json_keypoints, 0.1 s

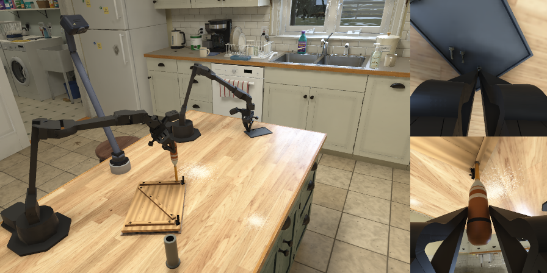R 350 -1 202, 26 44 -86, -85 52 1, 31. L 404 673 15, 1 0 -100, 18 -98 1, 2. Camera 1051 -849 784, -48 76 -44, 86 51 -5
{"right": {"points": [318.0, -53.4, 304.7, 371.3, -14.0, 201.5, 327.9, 12.6, 201.8]}, "left": {"points": [402.0, 673.4, 135.0, 405.7, 662.2, 15.1, 401.7, 683.9, 15.0]}}

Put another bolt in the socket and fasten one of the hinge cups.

{"right": {"points": [318.4, -53.6, 306.2, 369.7, -13.3, 202.8, 330.0, 11.0, 203.1]}, "left": {"points": [402.0, 673.1, 135.1, 405.4, 663.1, 15.1, 401.8, 682.8, 15.0]}}
